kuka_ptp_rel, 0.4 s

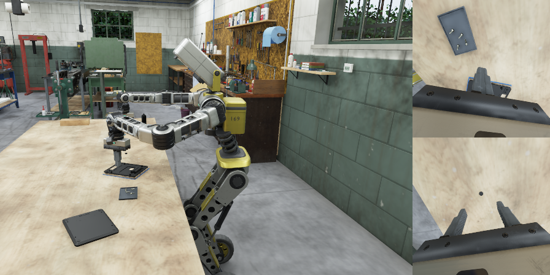R joints 82 35 -77 72 82 -96 -66, 546 -224 898, 0 0 -100, 98 22 0, 68. L joints 74 45 -72 91 79 -97 113, 489 239 873, 0 0 -100, 94 -35 0, 0. Torso joints 356. Base. Camera 171 1607 1395, -6 -96 -28, -100 6 2

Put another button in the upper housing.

R: PTP_REL {A1 -4.59, A2 -0.38, A3 -1.76, A4 -1.42, A5 -2.28, A6 5.51, A7 -28.12}
R: GRIP(22.1)
L: GRIP(0.3)
